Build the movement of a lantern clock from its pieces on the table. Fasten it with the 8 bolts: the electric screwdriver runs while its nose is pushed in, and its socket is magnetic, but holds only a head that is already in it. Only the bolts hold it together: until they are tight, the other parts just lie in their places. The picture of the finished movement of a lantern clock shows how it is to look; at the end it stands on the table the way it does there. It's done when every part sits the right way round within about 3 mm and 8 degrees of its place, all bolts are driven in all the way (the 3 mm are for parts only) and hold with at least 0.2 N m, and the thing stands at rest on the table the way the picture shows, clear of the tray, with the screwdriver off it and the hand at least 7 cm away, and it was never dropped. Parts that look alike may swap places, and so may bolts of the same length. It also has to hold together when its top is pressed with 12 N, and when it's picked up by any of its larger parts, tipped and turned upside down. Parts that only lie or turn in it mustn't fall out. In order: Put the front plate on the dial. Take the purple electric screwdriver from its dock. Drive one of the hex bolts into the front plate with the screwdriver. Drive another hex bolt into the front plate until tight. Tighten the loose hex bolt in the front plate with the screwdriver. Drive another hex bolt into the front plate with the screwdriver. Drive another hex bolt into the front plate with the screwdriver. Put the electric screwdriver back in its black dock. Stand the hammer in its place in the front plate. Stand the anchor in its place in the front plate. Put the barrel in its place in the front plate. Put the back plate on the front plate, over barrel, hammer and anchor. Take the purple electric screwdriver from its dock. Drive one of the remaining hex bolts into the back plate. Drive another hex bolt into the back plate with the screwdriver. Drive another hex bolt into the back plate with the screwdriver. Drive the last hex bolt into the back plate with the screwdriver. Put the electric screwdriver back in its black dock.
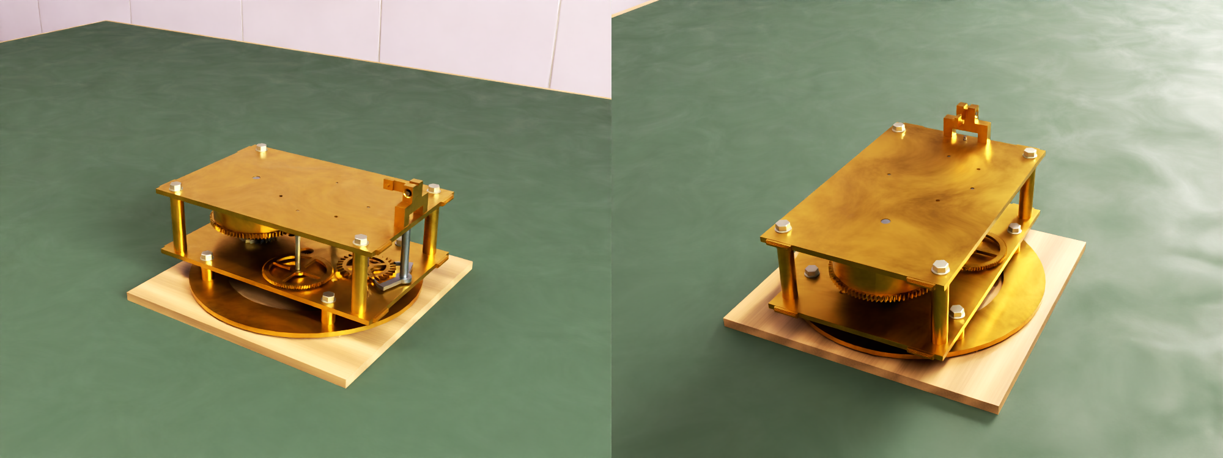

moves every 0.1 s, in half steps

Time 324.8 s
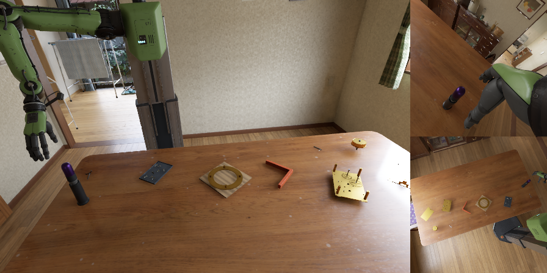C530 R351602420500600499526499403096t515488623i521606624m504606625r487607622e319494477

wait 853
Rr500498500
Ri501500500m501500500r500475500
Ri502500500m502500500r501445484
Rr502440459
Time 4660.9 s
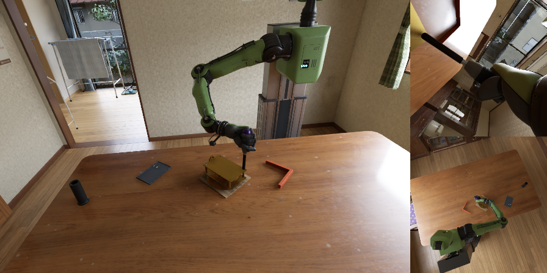C530 R539614419531506405595505531000t535563603i520537569m505536568r491532563e494569519

R499494502495494497500
R500492502497494497500
R500490502498494499500
R503486503498492499500
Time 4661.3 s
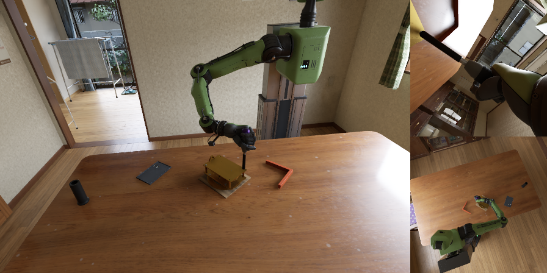C530 R539613420535504407593504536000t535563603i520537569m506536568r491532563e494569518

R507474502498488500500
R509464504500484500500
R507466502500484500500
R502474501500486500500
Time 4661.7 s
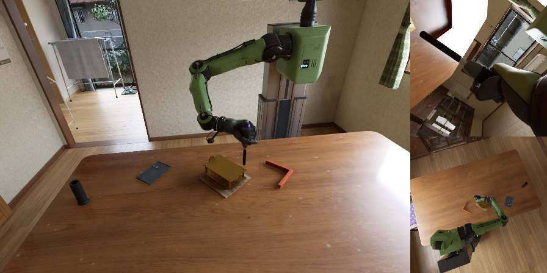C530 R540606420545504411589504545000t535563603i520537569m506536568r491532563e493564515

R502486501i501509487m499511490
hold
hold
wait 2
R500498500502500501500
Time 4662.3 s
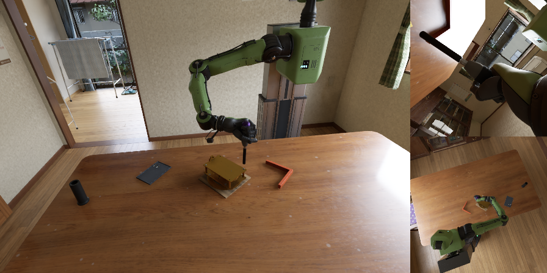C530 R541605420547503412588504547000t535563603i520537569m505535568r491532563e492563514

hold
hold
hold
hold
Rm500512491
hold
hold
hold
hold
hold
hold
hold
hold
Ri501509488
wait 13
Rm501511490
hold
hold
hold
hold
Rm500511491
hold
hold
Rm499511491
hold
hold
Ri501509487
hold
hold
hold
hold
hold
hold
hold
hold
hold
hold
Rm500511491
hold
hold
hold
hold
hold
hold
hold
hold
hold
hold
hold
hold
Rm501511491
hold
hold
hold
hold
Rm500511491
hold
hold
Rm499511491
hold
hold
hold
hold
Ri501509488
hold
hold
hold
hold
hold
hold
hold
Rm500511491
hold
hold
hold
hold
hold
hold
hold
hold
hold
hold
hold
hold
Rm501511491
hold
Ri502509487
hold
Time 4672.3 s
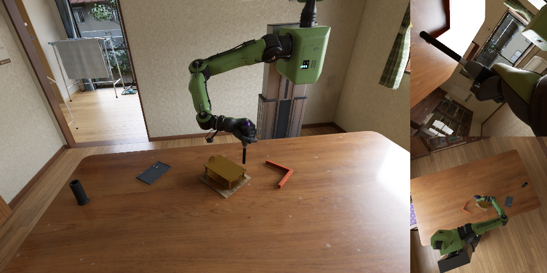C530 R541605420547504412588504548000t535563603i520537569m505536568r491532563e492562513

hold
hold
Rm499511491
hold
hold
hold
hold
Ri501509488
hold
Rr498511490
hold
hold
hold
Rr499511490
hold
hold
Rm500511490
Rr500511490
hold
hold
hold
hold
hold
hold
hold
hold
hold
hold
Ri501509487m500512491
hold
hold
hold
hold
hold
hold
hold
hold
Rr499511490
hold
hold
hold
hold
hold
hold
hold
hold
hold
hold
hold
hold
Rm500511490
hold
hold
hold
hold
hold
hold
hold
hold
Ri501509488
hold
hold
Rm500512491
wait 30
R500500500m499511490r498511490
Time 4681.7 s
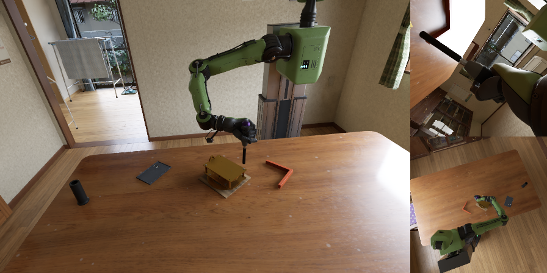C530 R541605420547504412588504548000t535563603i520537569m506536568r491532563e492562513

R491500498500502502500
R480502493500504502500
R464502487500506502500r499511490
R449504480501510504500
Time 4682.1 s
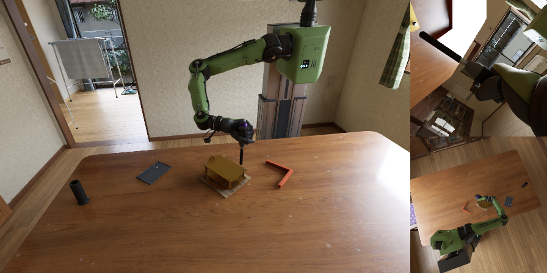C530 R536606419545504411589504545000t535563603i520537569m505535568r490532563e492562513

R429506475500516506500m500511490
R415508476500520506500
R407510476500522506500
R405512477499524504500r500511490
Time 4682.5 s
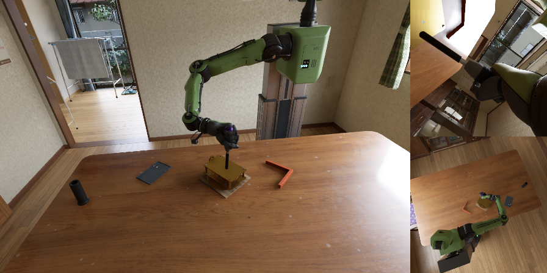C530 R519607414533505406594509533000t535563603i520537569m505535568r490532563e493563513

R406516479500528502500
R407520483500532502500
R406524487500534500500m501511491
R407526491500536498500
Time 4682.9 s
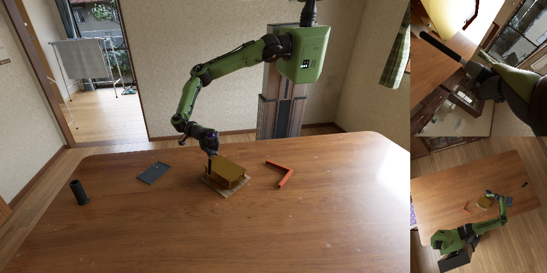C530 R498611411513505401599509513000t535563603i520537569m505535568r491532563e494569514

R407530491501538496500
R409528490501538496500
R417526492501536496500
R430522493499532496500
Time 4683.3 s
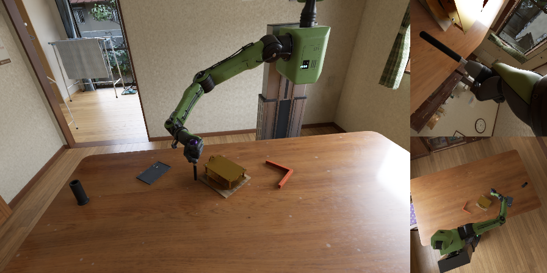C530 R478617409487504401599506488000t535563603i520537569m506535568r491532563e497577513

R445520496500528498500
R458516496501522498500
R470510497501514498500m499512491
R481506499501508498500
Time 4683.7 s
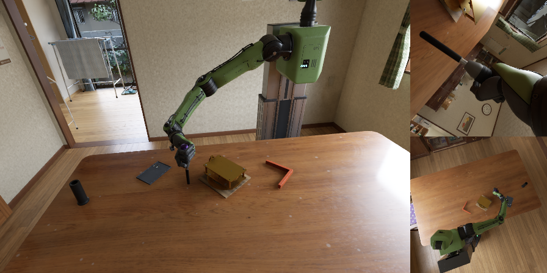C530 R468621409472504404596504472000t535563603i520537569m506536568r491532563e499581512

hold
hold
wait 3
Rr499511490
hold
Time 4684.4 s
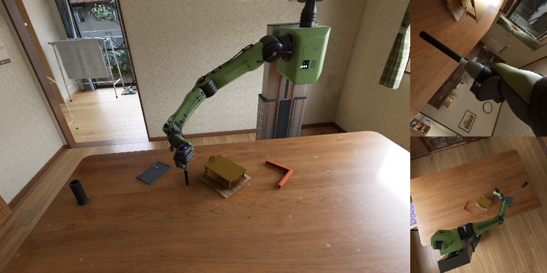C530 R467621409471505405596504471000t535563603i520537569m505536568r491532563e499581512

hold
B499500501
R509496496 B495500511
R529492482500498500500m500511491 B486500527
R558486467500496500500 B477499545
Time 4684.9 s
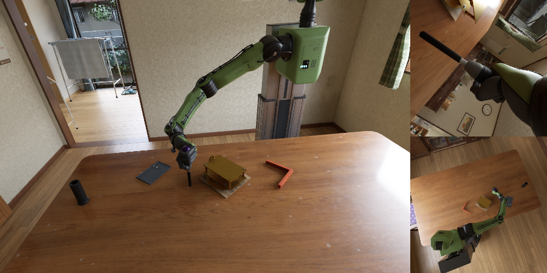C530 R473621405475505403597504475000t535563603i520537569m505536568r491532563e500581510

R579482463500494500500 B470498558
R578482474500494498500 B466498565
R558486485 B465498566
R530492496502498500500 B467498563
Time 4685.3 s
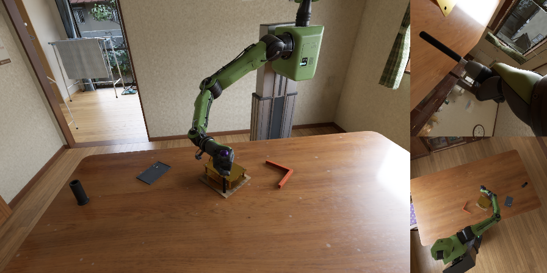C530 R513618390496504400600503496000t535563603i520537569m505536568r491532563e505581504

R504498501 B471498556
R478506504502500500500 B478499541
R448510505502504500500 B488500523
R418514509502506500500 B496500505
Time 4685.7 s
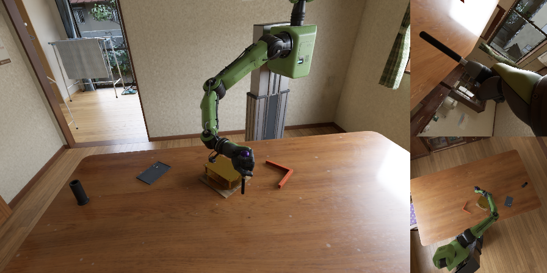C530 R527619389508504400600503508000t535563603i520537569m505536568r491532563e508581499

R405516514502508501500i502509487 B500500491
R407514522502508501500 B501500477
R412510529500508500500 B501500464
R418506534500508500500 B500500452
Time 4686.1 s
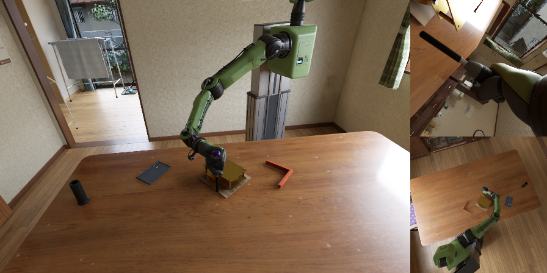C530 R498622399497505400600503497000t535563603i520537568m505536568r491532562e505581504

R425506538500508500500 B500500442
R434506540500508500500i501509488 B500500434
R446504539500508498500 B500500427
R459502535500508498500 B500500423
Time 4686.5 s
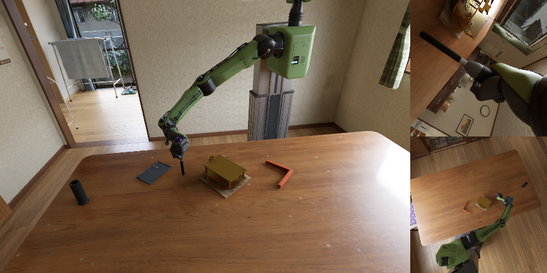C530 R457623432474505404596503474000t535563603i520537568m505536568r491533562e497582523

R473500530500506500500 B500500420
R485500520 B500500421
R494498510 B500500423
R503498495m501512491 B500500428
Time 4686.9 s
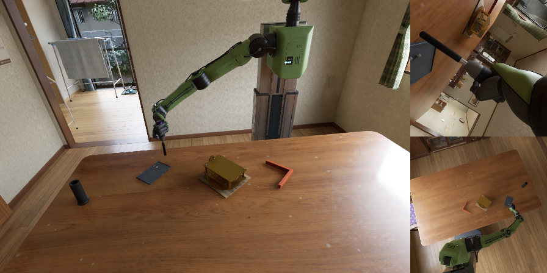C530 R428624476450504413587503450000t535563603i520537568m505536568r491533562e491582550

R510498483 B500500434
R517496469502498500500 B500500443
R523494455502494500500 B500500454
R527496444502492500500 B500500466
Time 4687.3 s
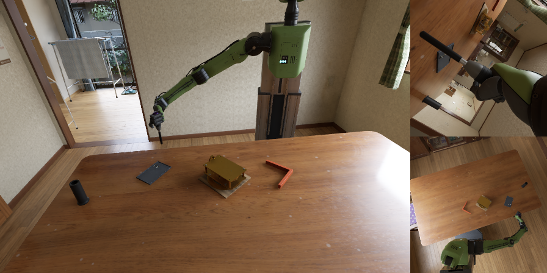C530 R418623502438504422578503438000t535563603i520537568m506536568r491533562e491582571

R531494436502492500500m499511492 B500500478
R536490431502492500500
R538490432502494500500 B509500498
R534490446502494500500 B524500501
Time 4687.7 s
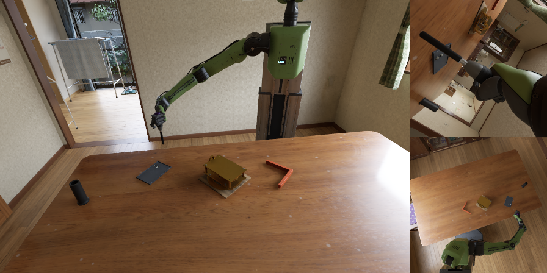C530 R422622496438504422579503438000t535563603i520537568m505536568r491533562e491581576

R523496461 B540500501
R510500473 B549500501
R505500486 B551500501
B544500501
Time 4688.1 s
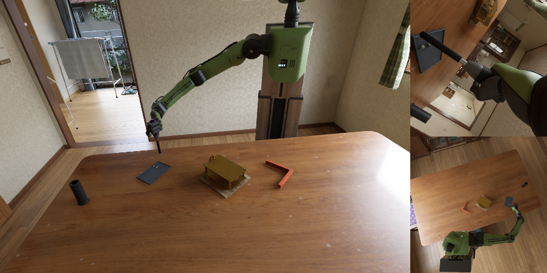C530 R421622472440505420580504440000t535563603i520537568m505536568r491533562e486581558

B531500501
hold
R502496508
Rr498511491
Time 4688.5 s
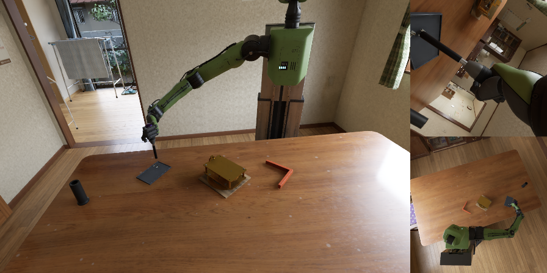C530 R419621464440505420580504440000t535563603i520537568m505536568r491533562e484581550

R500496506
hold
hold
hold
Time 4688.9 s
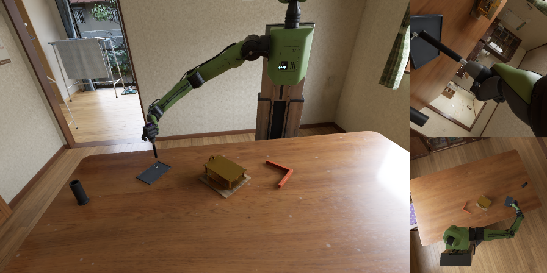C530 R418621465440505420580504440000t535563603i520537568m505536568r490533562e484581550

Rr499511490
hold
hold
Rr500511490
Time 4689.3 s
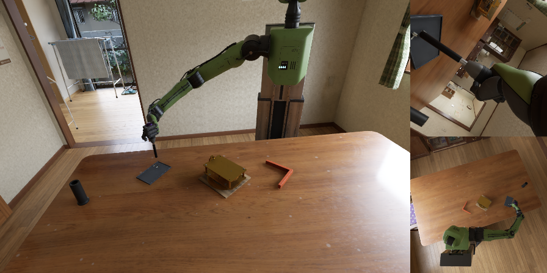C530 R418621465440505420580504440000t535563603i520537568m505536568r490533562e484581550

hold
hold
Rm500512492
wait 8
Rr499511490
hold
hold
hold
Rm500511491
Ri501509488
hold
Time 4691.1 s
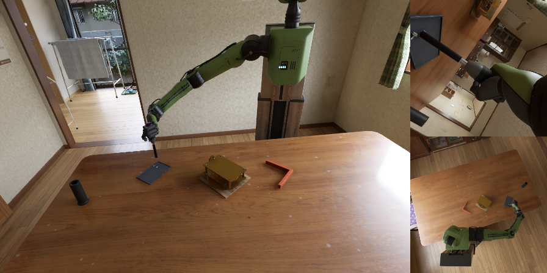C530 R418621465440505420580504440000t535563603i520537568m506536568r491533562e484581550

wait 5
Rr498511491
hold
Ri501509489m500512492
hold
hold
Rr499511490
hold
hold
hold
Rr500511490
hold
hold
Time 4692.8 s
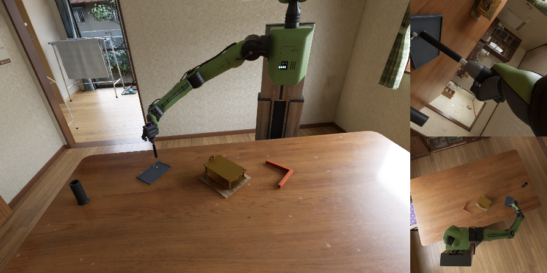C530 R418621465440505420580504440000t535563603i520537568m506536568r491533562e484581550

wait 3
Rr499511490
hold
R503500495
R507504486502504500500
R509508477502506500500i501509488
R511508477500506500500
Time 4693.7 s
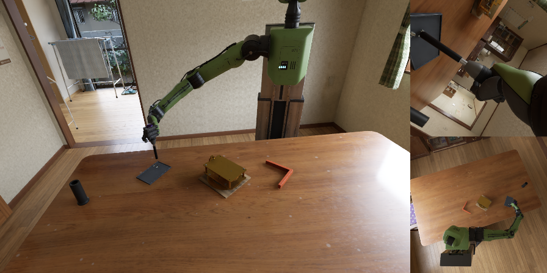C530 R419622462438505422578504438000t535563603i520537568m506536568r491533562e484582550

R510504483m499511491
R506500492
hold
hold
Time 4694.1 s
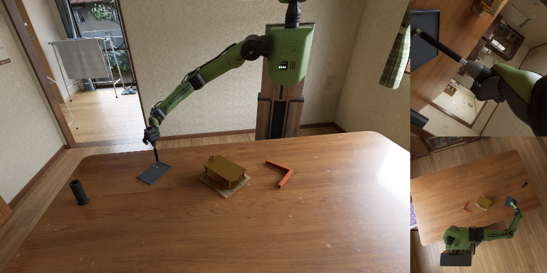C530 R420623460437504423577504437000t535563603i520537568m505536568r491533562e485583550

hold
hold
hold
hold
Rm500511491
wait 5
Rm500512492
hold
hold
Rr498511490
hold
hold
hold
Rr499511490
hold
hold
hold
hold
Rr500511490
hold
hold
Ri502509488
hold
hold
hold
Rm500511491
Ri501509488
hold
Rr499511490
hold
hold
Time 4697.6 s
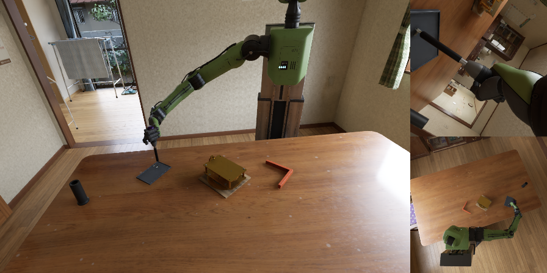C530 R420623460437505423577504437000t535563603i520537568m506536568r490533562e485583550

hold
hold
hold
hold
hold
hold
hold
Rr498511490
hold
Ri501509488
Rm500512492
Rr499511490
hold
hold
hold
hold
hold
hold
hold
Rr500511490
hold
hold
hold
hold
Rr499511490
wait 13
Rm499511491
hold
Rr498511490
hold
hold
Rr499511490
hold
Rm500511492
hold
hold
hold
hold
Rr500511490
hold
hold
Rm501511492
hold
hold
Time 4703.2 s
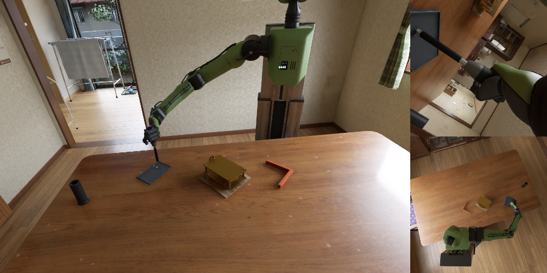C530 R420623460437505423577504437000t535563603i520537568m505536568r491533562e485583550

hold
hold
hold
Rm499511492
hold
Rr499511490
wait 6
Rr498511491
hold
hold
hold
Rr499511490
hold
hold
hold
hold
Rr500511490
hold
hold
hold
hold
hold
Rm501511491
hold
Rr499511490
hold
hold
hold
Rm499511492
hold
hold
hold
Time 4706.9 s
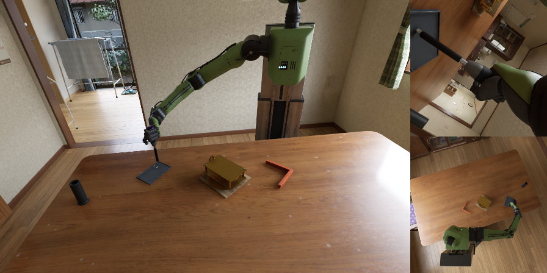C530 R420623460437505423577504437000t535563603i520537568m505536568r491533562e485583550

hold
hold
hold
hold
hold
hold
hold
hold
hold
hold
hold
hold
Ri501509489
Rm500512492
hold
hold
Rr498511490
hold
hold
hold
hold
Rr499511490
Ri501509488m500511491
hold
hold
hold
Rr500511491
hold
hold
hold
hold
Rr499511490
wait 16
Rm500512492
hold
hold
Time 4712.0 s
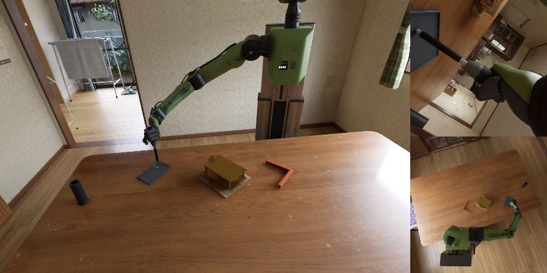C530 R420623460437505423577504437000t535563603i520537568m505536568r491533562e485583550

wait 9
Rm499511491
hold
Ri502509488
hold
hold
hold
Ri501509488
hold
Rm500511492
hold
hold
Rr498511490
hold
hold
R502500500
R502504500
R500508502502502500500r499511490
